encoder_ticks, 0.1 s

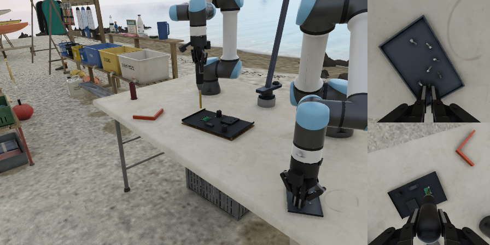R joints 27 0 98 98 90 42, 433 -81 290, 0 0 -100, -26 -97 0, 36. L joints -29 27 106 133 90 -26, 628 585 30, 0 -1 -100, -6 100 -1, 8. Camera 1263 898 590, -54 -73 -41, -79 61 -6
2355,2048,3167,3164,3074,2526,36,1714,2357,3259,3563,3068,1756,8

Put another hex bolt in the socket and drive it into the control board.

2355,2048,3166,3162,3074,2526,21,1714,2359,3260,3566,3068,1757,9
